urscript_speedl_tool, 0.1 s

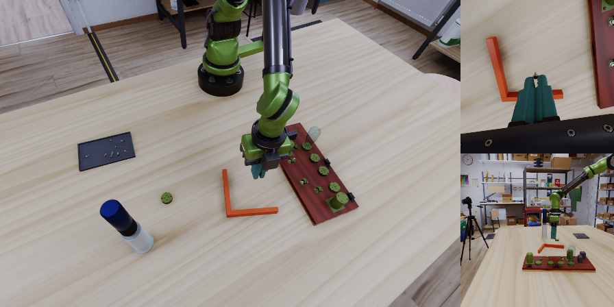R 102 496 288, 1 100 -4, 97 0 23, 5. Camera 588, 6 83 56, 100 -7 0

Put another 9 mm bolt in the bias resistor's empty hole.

speedl(in_tool([-0.027, 0.120, 0.006, -0.04, 0.06, -1.27]), a=5)
rq_move(239)
